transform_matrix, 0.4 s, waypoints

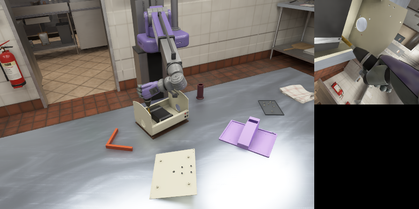R 556 -302 172, -93 -33 -18, 37 -89 -26, 0, tips 37 65 102, 19 31 75, 6 29 74, -8 26 68, -19 28 64. Base. Camera 1535 -523 711, -81 26 -53, 34 94 -6
matrix: 0.079 0.368 -0.927 0.556 0.311 -0.892 -0.328 -0.302 -0.947 -0.262 -0.185 0.172; gripper: 0.000; thumb: 0.037 0.065 0.102; index: 0.019 0.031 0.075; middle: 0.006 0.029 0.074; ring: -0.008 0.026 0.068; little: -0.019 0.028 0.064
base: 0.000 0.000 0.000

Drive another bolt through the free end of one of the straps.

matrix: 0.085 0.369 -0.926 0.555 0.314 -0.891 -0.327 -0.302 -0.946 -0.263 -0.191 0.170; thumb: 0.034 0.075 0.096; index: 0.019 0.030 0.052; middle: 0.006 0.029 0.072; ring: -0.009 0.029 0.052; little: -0.017 0.029 0.064
